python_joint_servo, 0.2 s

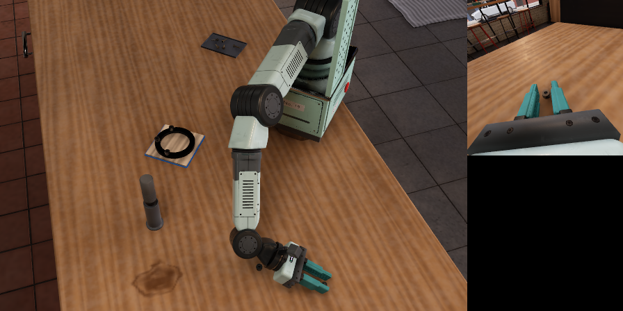R joints -85 93 27 51 41 61 49, -270 528 780, -89 -16 -43, -18 98 0, 26. Camera -339 1163 1928, 30 -59 -75, -89 -45 0
arm.servo_j([-1.484, 1.618, 0.479, 0.898, 0.713, 1.063, 0.859])
arm.gripper.move(0.026)

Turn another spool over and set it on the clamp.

arm.servo_j([-1.485, 1.621, 0.478, 0.895, 0.713, 1.064, 0.859])
arm.gripper.move(0.011)
